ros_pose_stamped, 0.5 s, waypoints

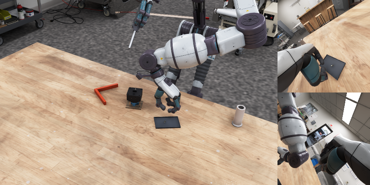R 616 -22 1158, 68 7 -73, 53 63 56, 24, tips 14 34 152, 34 77 154, 9 80 155. L 688 187 806, 4 0 -100, 7 -100 0, 2, tips 24 -42 133, 27 -74 136, 9 -54 93. Base. Camera 1772 676 1699, -71 -42 -56, -52 85 3
right_pose: {position: {x: 0.6164, y: -0.0223, z: 1.1579}, orientation: {x: 0.387, y: 0.845, z: 0.187, w: 0.318}}
right_gripper: {position: 0.0241}
right_thumb: {thumb_x: 0.0139, thumb_y: 0.0340, thumb_z: 0.1524}
right_index: {index_x: 0.0343, index_y: 0.0767, index_z: 0.1542}
right_middle: {middle_x: 0.0089, middle_y: 0.0803, middle_z: 0.1546}
left_pose: {position: {x: 0.6879, y: 0.1873, z: 0.8061}, orientation: {x: 0.999, y: 0.037, z: 0.022, w: 0.000}}
left_gripper: {position: 0.0018}
left_thumb: {thumb_x: 0.0244, thumb_y: -0.0421, thumb_z: 0.1333}
left_index: {index_x: 0.0268, index_y: -0.0745, index_z: 0.1356}
left_middle: {middle_x: 0.0087, middle_y: -0.0542, middle_z: 0.0927}
base: {forward: 0.0000, left: 0.0000, turn_left: 0.000}

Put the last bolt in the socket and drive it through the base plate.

right_pose: {position: {x: 0.6159, y: -0.0223, z: 1.1589}, orientation: {x: 0.387, y: 0.845, z: 0.187, w: 0.318}}
right_gripper: {position: 0.0089}
right_thumb: {thumb_x: 0.0200, thumb_y: 0.0651, thumb_z: 0.1424}
right_index: {index_x: 0.0320, index_y: 0.0620, index_z: 0.1492}
right_middle: {middle_x: 0.0081, middle_y: 0.0633, middle_z: 0.1476}
left_pose: {position: {x: 0.7145, y: 0.1952, z: 0.7789}, orientation: {x: 1.000, y: -0.012, z: 0.026, w: -0.002}}
left_gripper: {position: 0.0017}
left_thumb: {thumb_x: 0.0245, thumb_y: -0.0429, thumb_z: 0.1334}
left_middle: {middle_x: 0.0087, middle_y: -0.0542, middle_z: 0.0928}
base: {forward: 0.0001, left: 0.0000, turn_left: 0.000}
